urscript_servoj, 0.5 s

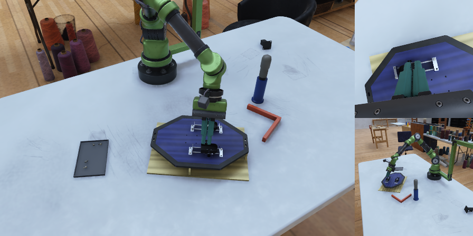R joints 36 38 44 98 -76 54 -118, 518 -93 106, 35 -28 -89, -62 -79 0, 6. Camera 1015 -469 768, -64 36 -68, 49 87 -1
servoj([0.6314, 0.6571, 0.7672, 1.7083, -1.3292, 0.9348, -2.0578])
rq_move(238)

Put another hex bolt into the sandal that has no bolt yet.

servoj([0.6353, 0.6679, 0.7617, 1.7280, -1.3538, 0.8791, -2.0465])
rq_move(255)
